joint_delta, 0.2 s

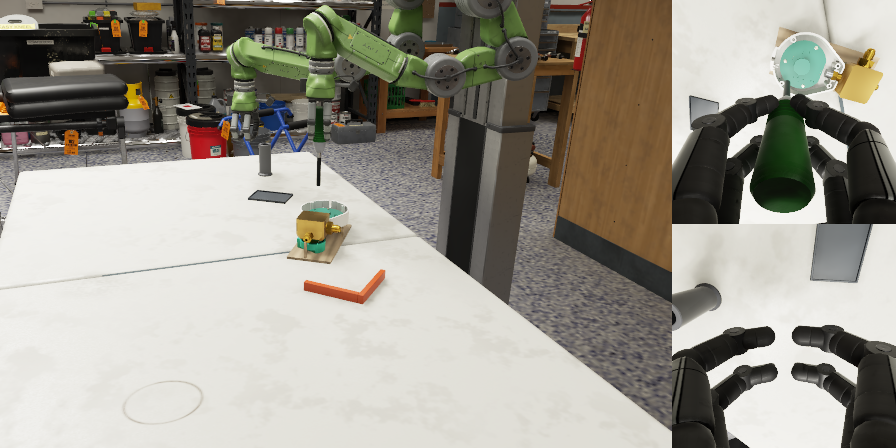R joints 12 -4 67 38 45 -126 -26, 533 -292 904, -1 0 -100, 51 86 -1, 12, tips 18 -14 131, 18 14 131, -18 14 131, -18 -14 131. L joints -15 -31 94 54 67 -155 -29, 443 97 1006, 1 -2 -100, 35 94 -1, 9, tips 21 12 144, 18 -13 146, -18 -4 144, -18 7 146. Torso joints 757. Base. Camera 950 1489 1355, -35 -86 -37, -93 36 3

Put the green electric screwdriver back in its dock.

R500498507500504494503500t500500500i500500500m500500500r500500500 L444604470427495507551491t498485492i500527486m500521488r500474485 T497 B500500500
